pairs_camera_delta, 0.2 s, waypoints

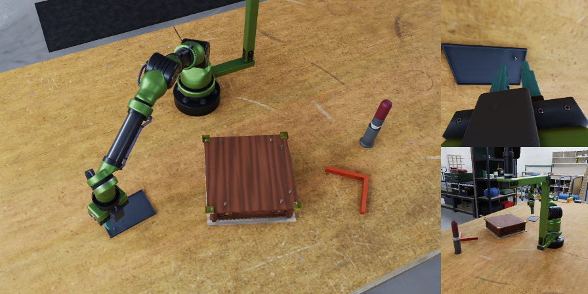R -306 207 1131, -11 57 81, -66 57 -49, 25. Camera 1097, 1 -58 -81

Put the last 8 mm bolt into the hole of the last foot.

position x=-7 y=+7 z=+8 rotation rx=-0.1 ry=-2.3 rz=-0.3
